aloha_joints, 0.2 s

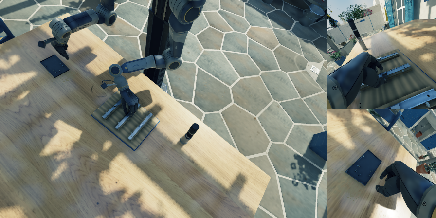R joints 34 11 -40 94 -19 -104 89, 414 -279 81, -1 19 -98, 3 -98 -19, 11, tips 15 28 125, 15 65 125, 6 43 74, -10 40 66, -21 39 60. L joints -26 2 -7 78 -55 -97 132, 408 219 40, 37 28 -89, 6 -96 -28, 11, tips 15 -28 124, 15 -66 126, 7 -43 74, -10 -41 66, -21 -39 59. Torso joints 659. Base. Camera 661 493 907, -42 -15 -89, -63 76 17
[-0.454, 0.034, -0.121, 1.366, -0.955, -1.696, 2.312, 0.12, 0.015, -0.028, 0.124, 0.015, -0.066, 0.126, 0.007, -0.043, 0.074, -0.010, -0.041, 0.066, -0.021, -0.039, 0.059, 0.591, 0.199, -0.700, 1.639, -0.339, -1.808, 1.558, 0.12, 0.015, 0.028, 0.125, 0.015, 0.065, 0.125, 0.006, 0.043, 0.074, -0.010, 0.040, 0.066, -0.021, 0.039, 0.060, 0.659, 0.000, 0.000, 0.000]

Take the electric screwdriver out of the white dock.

[-0.454, 0.036, -0.120, 1.372, -0.955, -1.700, 2.305, 0.11, 0.015, -0.028, 0.124, 0.015, -0.065, 0.125, 0.007, -0.044, 0.073, -0.010, -0.041, 0.066, -0.021, -0.039, 0.059, 0.591, 0.199, -0.700, 1.639, -0.339, -1.808, 1.558, 0.12, 0.015, 0.028, 0.125, 0.015, 0.065, 0.125, 0.006, 0.043, 0.074, -0.010, 0.040, 0.066, -0.021, 0.039, 0.060, 0.659, 0.000, 0.000, 0.000]
